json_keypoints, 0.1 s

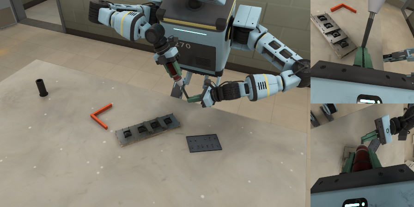R 385 15 251, 0 50 -87, 16 86 49, 37. L 383 98 125, 0 -86 -50, -100 -1 1, 2. Base. Camera 1352 357 921, -70 -32 -64, -42 91 0
{"right": {"points": [384.8, -45.4, 355.1, 380.0, -9.8, 237.1, 389.3, 38.8, 265.1]}, "left": {"points": [383.3, 201.3, 185.5, 372.2, 97.5, 125.2, 394.6, 97.7, 125.0]}, "base": [0.0, 0.0, 0.000]}

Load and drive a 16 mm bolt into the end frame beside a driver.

{"right": {"points": [384.3, -44.2, 352.0, 380.7, -4.3, 236.5, 388.4, 35.6, 259.5]}, "left": {"points": [383.3, 203.4, 182.4, 373.5, 98.9, 123.4, 393.5, 99.0, 123.2]}, "base": [0.0, -0.3, 0.000]}
